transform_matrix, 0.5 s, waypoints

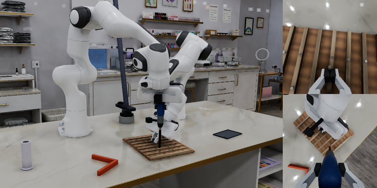R 566 -155 230, -23 26 -94, 76 65 -1, 34. L 460 -108 34, -1 -59 -81, -100 1 0, 2. Camera 1574 -923 509, -82 54 -17, 55 84 1
right matrix: -0.612 0.757 -0.229 0.566 0.713 0.653 0.255 -0.155 0.343 -0.008 -0.939 0.230; gripper: 0.034
left matrix: -0.013 -1.000 -0.007 0.460 -0.810 0.014 -0.586 -0.108 0.586 -0.002 -0.810 0.034; gripper: 0.002

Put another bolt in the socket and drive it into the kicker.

right matrix: -0.613 0.757 -0.225 0.563 0.709 0.653 0.266 -0.153 0.349 0.003 -0.937 0.242; gripper: 0.000
left matrix: -0.083 -0.994 -0.066 0.500 -0.755 0.106 -0.647 -0.018 0.651 -0.003 -0.759 0.125; gripper: 0.003
